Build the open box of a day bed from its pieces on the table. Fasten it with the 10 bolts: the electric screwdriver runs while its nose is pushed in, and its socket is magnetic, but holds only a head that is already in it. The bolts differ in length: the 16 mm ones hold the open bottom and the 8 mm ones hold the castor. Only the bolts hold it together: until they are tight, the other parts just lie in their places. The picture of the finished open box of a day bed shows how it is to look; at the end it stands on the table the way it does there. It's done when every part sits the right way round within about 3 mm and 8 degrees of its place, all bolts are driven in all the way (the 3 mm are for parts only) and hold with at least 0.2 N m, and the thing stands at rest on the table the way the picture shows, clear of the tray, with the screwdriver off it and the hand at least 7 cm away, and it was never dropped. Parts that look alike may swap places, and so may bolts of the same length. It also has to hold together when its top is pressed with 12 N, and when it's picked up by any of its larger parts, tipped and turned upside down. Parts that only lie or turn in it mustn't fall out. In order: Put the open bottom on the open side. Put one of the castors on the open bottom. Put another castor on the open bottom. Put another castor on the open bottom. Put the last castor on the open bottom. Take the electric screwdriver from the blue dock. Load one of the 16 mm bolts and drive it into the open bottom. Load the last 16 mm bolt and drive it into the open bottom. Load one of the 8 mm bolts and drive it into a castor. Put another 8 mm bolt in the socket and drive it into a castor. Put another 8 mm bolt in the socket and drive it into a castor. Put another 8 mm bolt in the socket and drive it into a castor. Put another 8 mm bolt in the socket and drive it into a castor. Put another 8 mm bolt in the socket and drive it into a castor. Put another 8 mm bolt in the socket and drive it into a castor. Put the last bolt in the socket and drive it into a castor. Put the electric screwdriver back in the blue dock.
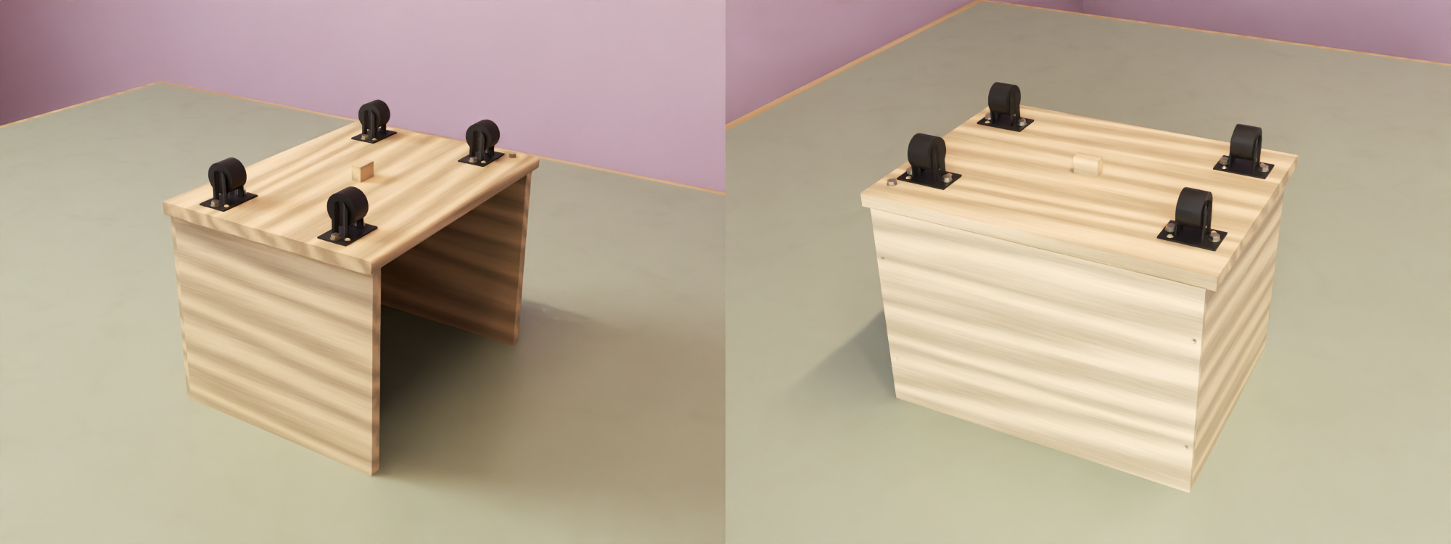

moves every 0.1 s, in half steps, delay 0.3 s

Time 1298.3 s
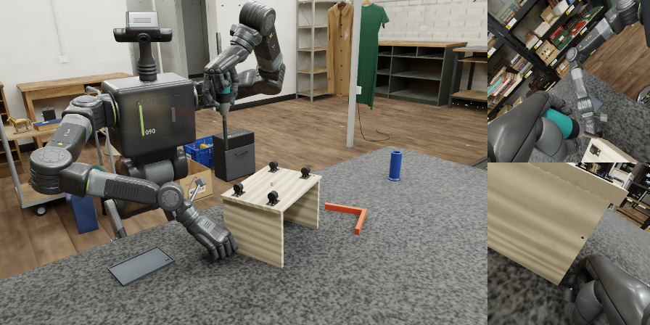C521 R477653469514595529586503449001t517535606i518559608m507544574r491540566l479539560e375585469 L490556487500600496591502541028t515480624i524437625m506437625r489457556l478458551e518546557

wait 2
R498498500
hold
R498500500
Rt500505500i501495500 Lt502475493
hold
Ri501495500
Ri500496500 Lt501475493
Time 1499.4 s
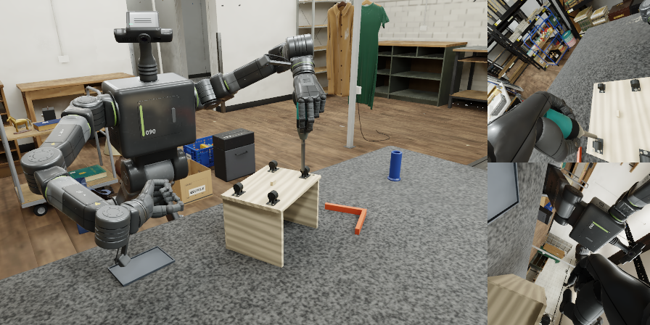C521 R456606465586519547454493588002t518535606i518560608m506543574r490540566l479539559e371585469 L540578500503600499492501600028t514479624i523437625m506437625r489457556l478458551e535534595

hold
hold
hold
hold
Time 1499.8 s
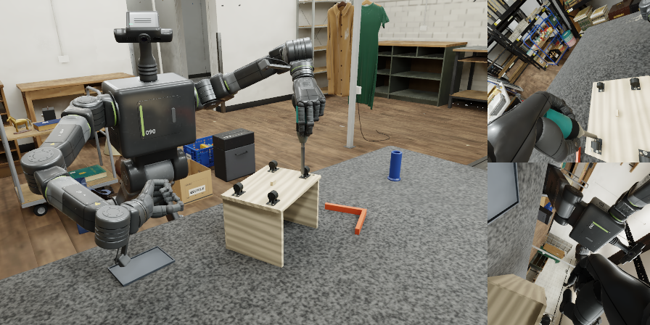C521 R456606465586519547454493588002t518535606i518560608m506543574r490540566l479539559e371585469 L540579500503600499492501600028t514479624i523437625m506437625r489457556l478458551e535535595

hold
Lm500511495
hold
hold
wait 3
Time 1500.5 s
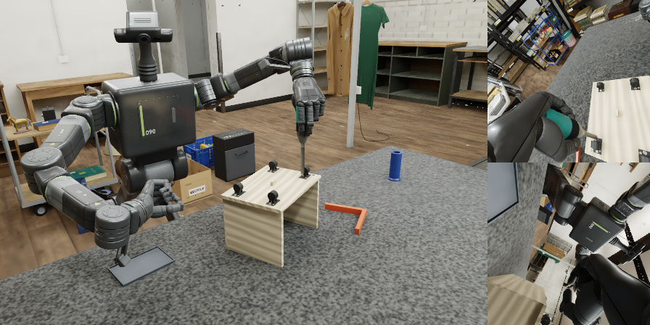C521 R456606465586519547454493588002t518535606i518560608m506543574r490540566l479539559e371585469 L540579500503600499492501600028t514479624i523437625m506437625r489457556l478458551e535535595

L499496504
L499496506500498500500
L502498510
L503498512
L500498510
hold
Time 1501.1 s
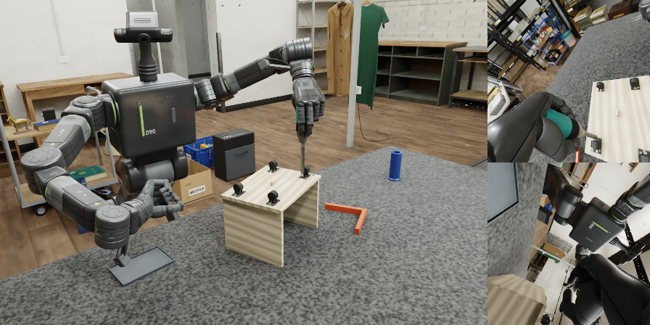C521 R456606465586519547454493588002t518535606i518560608m506543574r490540566l479539559e371585469 L540579500503600499492501600028t514479624i523437625m506437625r489457556l478458551e535535596

L499496504
hold
hold
hold
